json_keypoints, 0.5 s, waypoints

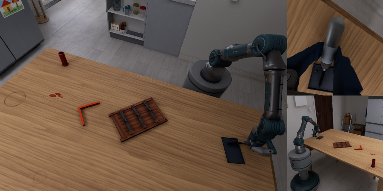R 572 264 34, -7 27 -96, 97 25 0, 29. Base. Camera 1109 -304 887, -60 -12 -79, -31 95 9
{"arm": {"points": [580.5, 231.9, 149.6, 548.4, 257.8, 34.3, 595.7, 270.2, 34.3]}, "base": [0.0, 0.0, 0.000]}

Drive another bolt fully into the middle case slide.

{"arm": {"points": [583.9, 224.5, 150.0, 565.5, 254.0, 34.7, 585.2, 259.2, 34.7]}}
